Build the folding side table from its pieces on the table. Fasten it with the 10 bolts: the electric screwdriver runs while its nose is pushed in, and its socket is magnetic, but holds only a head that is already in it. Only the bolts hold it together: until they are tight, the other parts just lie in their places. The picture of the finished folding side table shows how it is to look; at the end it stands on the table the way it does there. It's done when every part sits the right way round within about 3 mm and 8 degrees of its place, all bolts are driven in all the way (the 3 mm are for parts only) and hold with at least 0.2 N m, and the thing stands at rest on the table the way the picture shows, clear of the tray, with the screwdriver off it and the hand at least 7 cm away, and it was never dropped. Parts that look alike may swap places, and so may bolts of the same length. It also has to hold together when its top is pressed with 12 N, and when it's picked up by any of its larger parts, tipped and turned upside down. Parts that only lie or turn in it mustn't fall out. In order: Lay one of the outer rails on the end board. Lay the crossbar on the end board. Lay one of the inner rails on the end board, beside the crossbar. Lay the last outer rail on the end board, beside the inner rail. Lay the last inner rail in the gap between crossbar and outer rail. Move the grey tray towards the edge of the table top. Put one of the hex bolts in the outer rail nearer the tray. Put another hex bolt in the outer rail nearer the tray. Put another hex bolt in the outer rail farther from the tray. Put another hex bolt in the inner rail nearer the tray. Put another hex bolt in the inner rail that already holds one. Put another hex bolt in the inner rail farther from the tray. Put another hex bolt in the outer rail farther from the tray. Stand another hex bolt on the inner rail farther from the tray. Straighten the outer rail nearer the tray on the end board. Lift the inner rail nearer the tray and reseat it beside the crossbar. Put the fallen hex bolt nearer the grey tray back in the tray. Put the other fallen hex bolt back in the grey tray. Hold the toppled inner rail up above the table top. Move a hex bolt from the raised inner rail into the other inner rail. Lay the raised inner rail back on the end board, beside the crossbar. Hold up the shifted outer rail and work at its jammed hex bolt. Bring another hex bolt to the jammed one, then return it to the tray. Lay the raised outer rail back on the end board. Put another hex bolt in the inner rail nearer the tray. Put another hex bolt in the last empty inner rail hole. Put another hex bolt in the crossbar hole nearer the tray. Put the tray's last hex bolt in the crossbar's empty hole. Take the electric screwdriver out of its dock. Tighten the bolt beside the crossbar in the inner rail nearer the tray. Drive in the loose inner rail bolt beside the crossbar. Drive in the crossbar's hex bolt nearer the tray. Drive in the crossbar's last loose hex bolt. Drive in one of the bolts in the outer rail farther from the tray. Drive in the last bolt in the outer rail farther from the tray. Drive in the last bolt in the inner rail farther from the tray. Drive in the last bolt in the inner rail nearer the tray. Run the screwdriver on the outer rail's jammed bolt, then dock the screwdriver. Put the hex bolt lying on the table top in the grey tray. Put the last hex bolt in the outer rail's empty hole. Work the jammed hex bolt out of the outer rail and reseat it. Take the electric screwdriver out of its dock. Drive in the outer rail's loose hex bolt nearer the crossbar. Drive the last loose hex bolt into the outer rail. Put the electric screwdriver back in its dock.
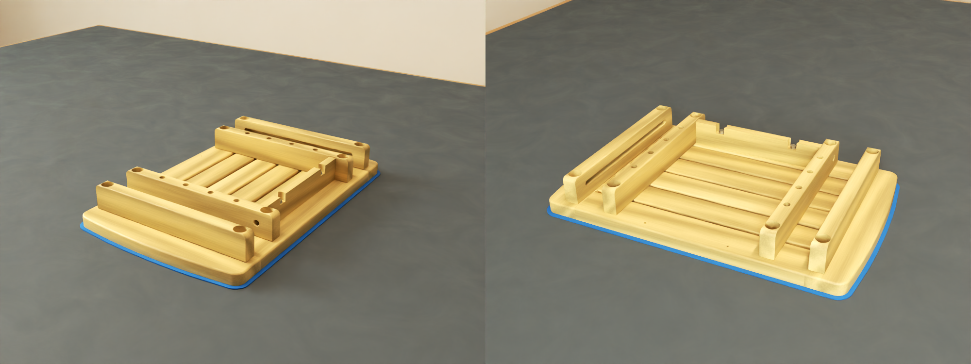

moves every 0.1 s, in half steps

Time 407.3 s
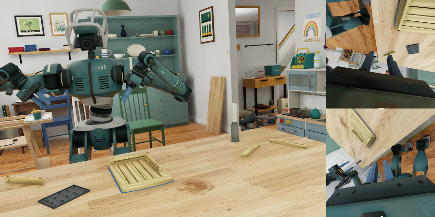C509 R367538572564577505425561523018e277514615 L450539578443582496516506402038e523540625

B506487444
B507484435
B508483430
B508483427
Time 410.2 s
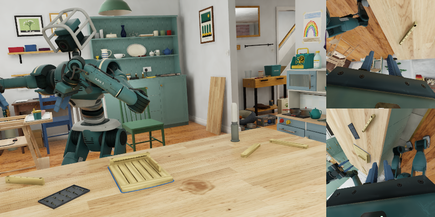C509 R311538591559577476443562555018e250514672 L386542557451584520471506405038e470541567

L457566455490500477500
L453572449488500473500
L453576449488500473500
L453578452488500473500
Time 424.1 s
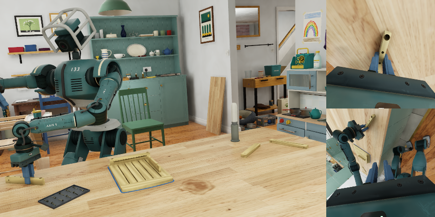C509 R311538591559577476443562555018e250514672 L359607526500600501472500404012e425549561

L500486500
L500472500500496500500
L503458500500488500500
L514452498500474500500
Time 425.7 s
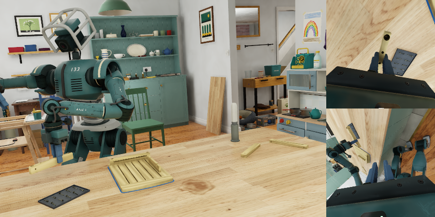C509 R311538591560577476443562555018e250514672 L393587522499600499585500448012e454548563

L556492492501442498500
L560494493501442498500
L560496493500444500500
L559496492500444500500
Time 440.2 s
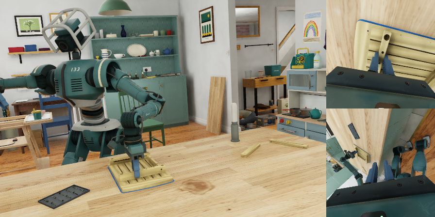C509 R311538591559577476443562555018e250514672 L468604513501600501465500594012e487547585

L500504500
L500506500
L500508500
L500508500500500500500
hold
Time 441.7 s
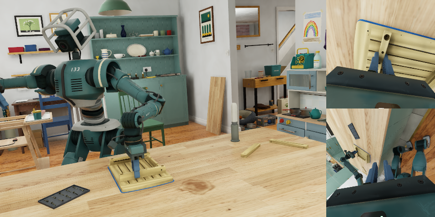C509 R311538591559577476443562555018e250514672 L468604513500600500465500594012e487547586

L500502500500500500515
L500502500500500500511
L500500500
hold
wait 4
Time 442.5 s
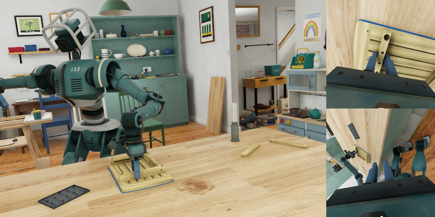C509 R311538591559577476443562555018e250514672 L468604513500600500465500594023e487547586

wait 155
R500500500500500500532
R500500500503504500500 L500488500
R498500499507508500500 L498474499
R498500499513514500500 L492454501502508501500
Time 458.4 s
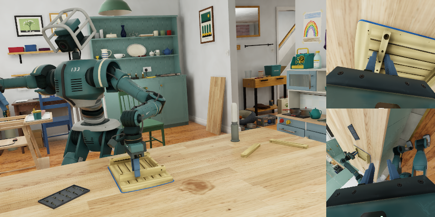C509 R311538591559577476445560558040e250514672 L468602513501600500465500594023e488546585

R498502499517520498500 L485440506504516505515
R499502502520524497500 L472434517503530510500
R499502502522526497500 L458436526502542514500
R499504502521526499500 L447442533504548518500
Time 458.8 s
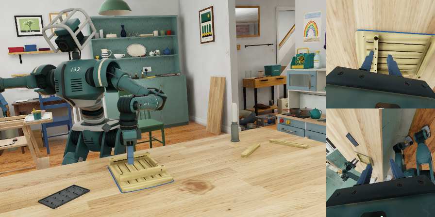C509 R311539591556580477457552574050e250514670 L462588516494600502486497599038e490542585

R498504499518524499500 L443446535503552520500
R500502500514518498500 L439450537500554520500
R500500500510512500500 L439452537500552520500
R498500499504508501500 L437452537499552522500e507480498
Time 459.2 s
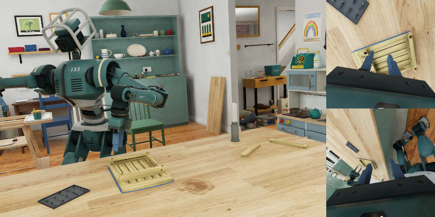C509 R311539591554582478469543585050e250513669 L449577524482598507525497597038e491540586

L435452539496552522500
R499502502500500500500 L435454539495552524500
L435456536493552525500e499492494
L434456538491550526500e502482494
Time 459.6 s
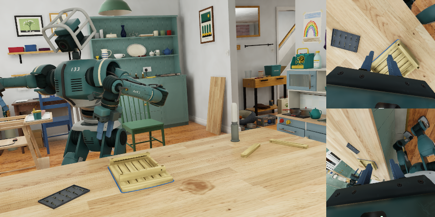C509 R310539591553582478470542585050e250513669 L435567532469594513560509580038e492537585

L433458539489548524500
L431458541488548526500
L433458542487548528500
L433458542484548528500
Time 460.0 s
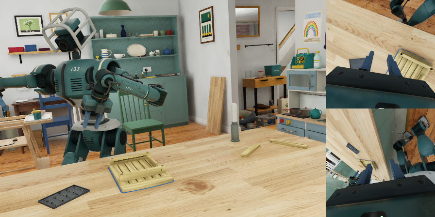C509 R310539591553582478470542585050e250513669 L421558541458589517581529552038e490538583

L433458542482546527500
L433460542481546528500
L433460542481544528500
L430460542480544530500
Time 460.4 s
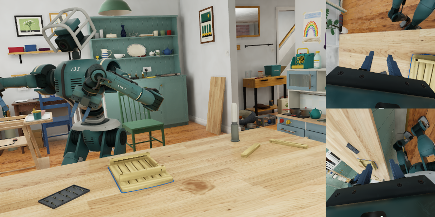C509 R310539591553582478470542585050e250513669 L406549549447582521585551517038e485543579

L430458540477542530500
L437460537478538529500
L443462535479534527500
L457472527484526521500
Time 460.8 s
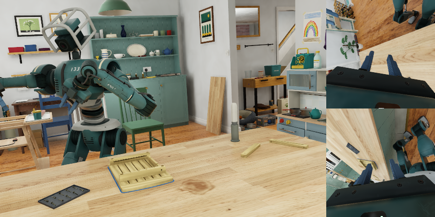C509 R310539591553582478470542585050e250513669 L392541557437574525572567483038e476547575

L468482519489518514500
L483490509494508508500
hold
L501500498500500500500
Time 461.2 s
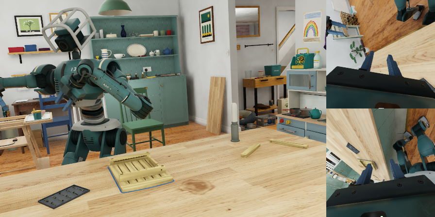C509 R310539591553582478470542585050e250513669 L388538560434571526566571474038e473549573

L501502498500500500500
hold
hold
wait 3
B499502504
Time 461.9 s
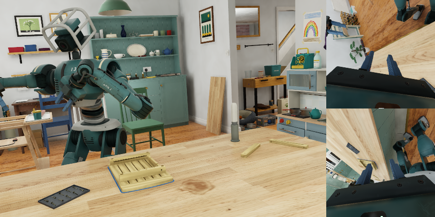C509 R310539591553582478470542585050e250513669 L388538560434571526566571474038e473549573

B494508517
B488516535
B482523550
B479527560
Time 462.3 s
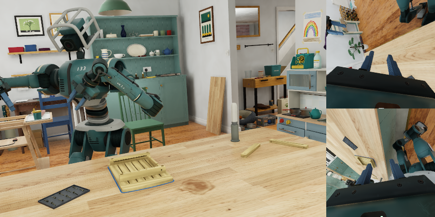C509 R324539587555582483462543582050e257513659 L404538562432571520568571480038e488549584

B478529563
B479528561
B482524552
B487517539
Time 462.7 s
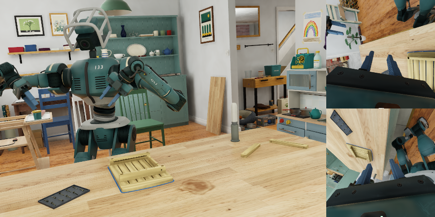C509 R354539581557582493448542574050e274513640 L437538572429571507570571492038e515549608

B493509522
B497504510
B498507513
B495515526
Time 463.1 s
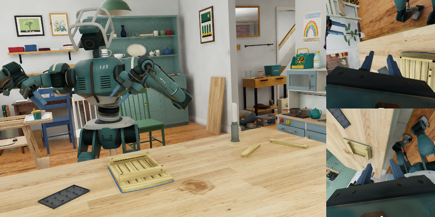C509 R360540581557582496445542572050e279513635 L444538575429571504571571496038e522549616

B492523540
B489528550
B488530556
B488531557
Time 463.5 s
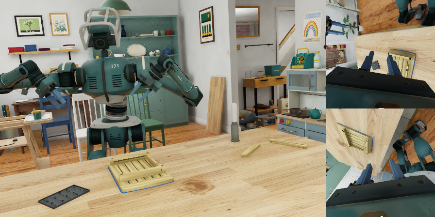C509 R386540578557582504435542563050e297513621 L470538585430571494571571506038e540549636

B489529553
B491524544
B493517532
B496510519
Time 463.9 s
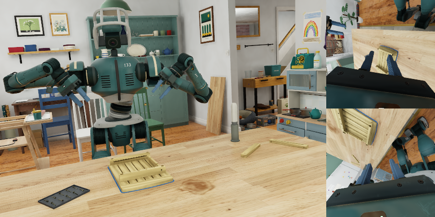C509 R410539580556582512427542553050e316513610 L492538598431571484569571515038e554549658

R498500499 B499505509
B500506511
B500513523
B499522538
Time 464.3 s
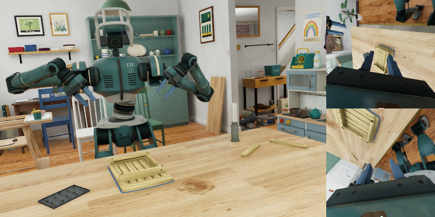C509 R417540580556582515425543550050e322513606 L498538602432571481568570519038e558549664

B498528548
B498531553
B498532555
B498531553
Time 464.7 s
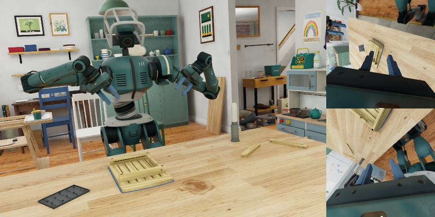C509 R446539583553582523418542538050e347513594 L522538617436571471565571529038e572549688

B498527547
B499521537
B500513524
B500506511
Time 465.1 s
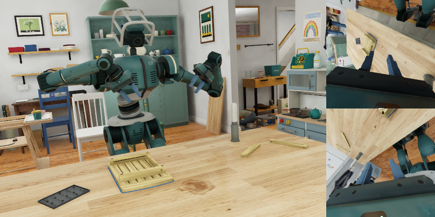C509 R466539588549582529414542528050e367513587 L538538631439571464561571536038e579549707

B501504509
B503510518
B505518532
B506526543
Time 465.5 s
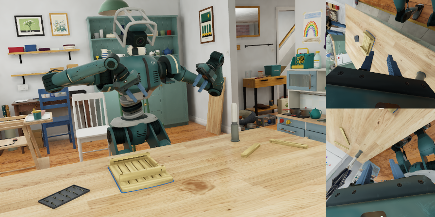C509 R476539590548582532413543523050e377513584 L545538636442571461559571539038e582549715

L503500502 B507530551
B508532555
B508532554
B507529549
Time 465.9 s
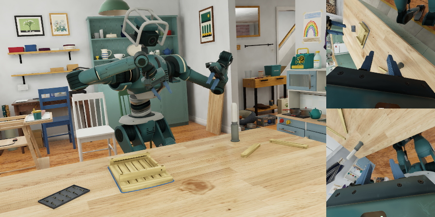C509 R505539599542582539410542509050e408513577 L566538656448571452552571548038e590549739

B506523540
B504515528
B502507514
B502504509
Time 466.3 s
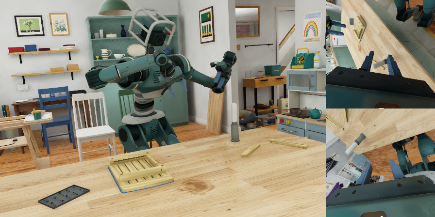C509 R520539606539582542409542501050e426513576 L576538668453570447547571552038e592549753

B506509519
B511518537
B516526552
B519531561
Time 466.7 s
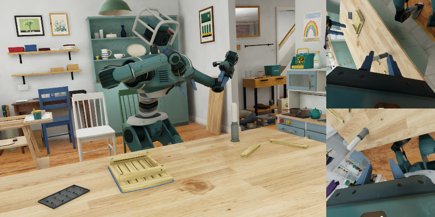C509 R536539613535582546410543492050e446513573 L586538680458571443542571557038e594549766

B519531562
B518529558
B515524549
B510517534
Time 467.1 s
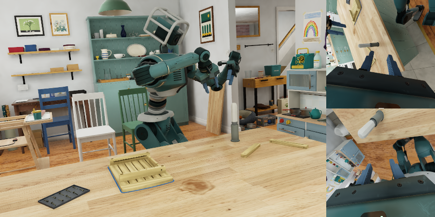C509 R565539629526582551412542477050e482513574 L602538703469571436531571563038e595549789

B505508517
B504504511
B509507521
B517514539
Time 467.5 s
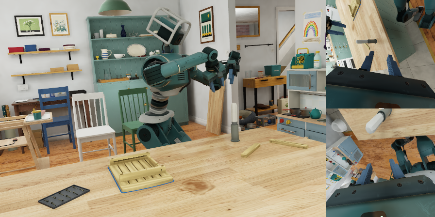C509 R572539633524582553414543472050e493513575 L605538710473571435528570565038e595549796

B524520554
B528524563
B528524564
B525522559
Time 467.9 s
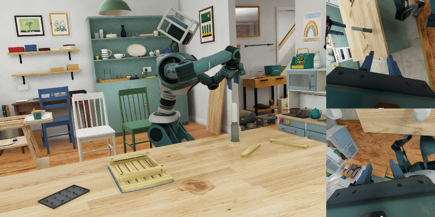C509 R599539652514582556420542457050e531513580 L618538733484571431516571569038e592549816

B520518548
B514512532
B506505513
hold
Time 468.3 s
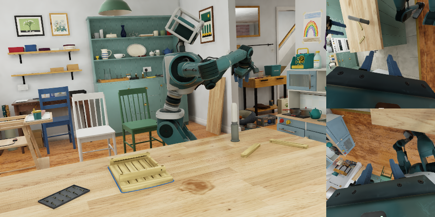C509 R613539665507582557425542449050e552513586 L624538748491570430509571570038e589549827

hold
hold
hold
hold
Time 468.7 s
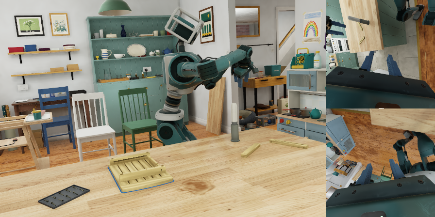C509 R612539664508582557425543449050e551513586 L623538747491571430509571570038e589549826

hold
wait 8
R501502496
R508510483494500501500
R515520464492500501500
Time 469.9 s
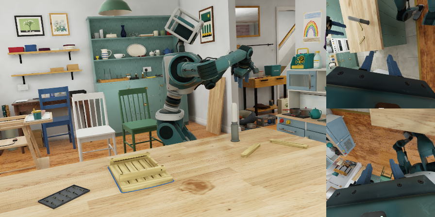C509 R613540663508583556425542449050e551513586 L623538747491571430509571570038e589549826

R525534441486500502500
R531546423482500504500
R534554415480500503500
R535560414478500503500
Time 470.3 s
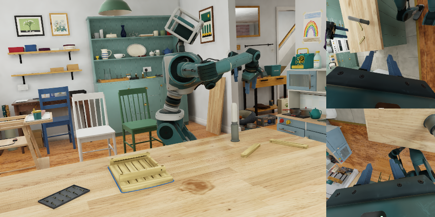C509 R619549648506589546424534444050e551514586 L623538747491571430509571570038e589549826

R535560411478500503500
R534556413478500503500
R534556413478500503500
R537558412476500502500
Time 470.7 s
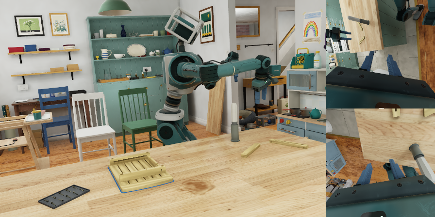C509 R627562629504595531424522439050e554516587 L623538747491571430509571570038e589549826

R535560414476502502500
R535560414478500503500
R536560417478500503500e529506512
R532564421478500503500
